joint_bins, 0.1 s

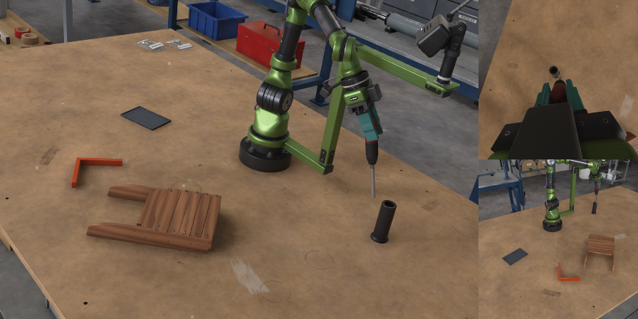R joints -17 -8 50 108 17 68 -81, 50 403 1063, -21 50 -84, 91 42 3, 31. Camera 1159 1131 1696, -59 -63 -51, -77 62 11

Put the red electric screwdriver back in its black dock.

125 135 133 125 126 124 132 0
